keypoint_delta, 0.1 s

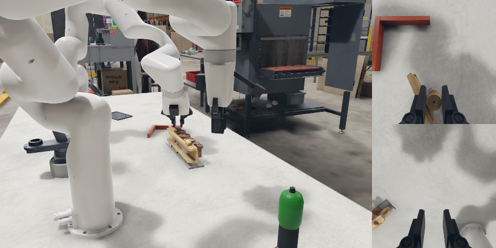R 80 222 756, 1 100 0, -27 0 -96, 26. L -37 346 1201, 6 87 49, 99 0 -11, 22. Camera 1201, 0 29 96, 100 1 0

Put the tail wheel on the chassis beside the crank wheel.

R500500500 L500503501494501500503501499
